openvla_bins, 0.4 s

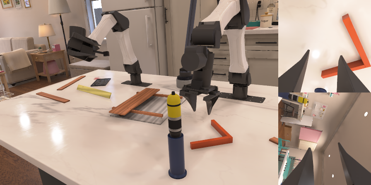R -168 -166 940, 50 13 -86, 28 -96 2, 43. L 214 59 804, -7 97 23, 82 18 -54, 48. Camera 411, -10 -94 -32

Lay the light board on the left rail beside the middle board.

128 128 128 128 128 128 147 203 133 102 127 134 125 164
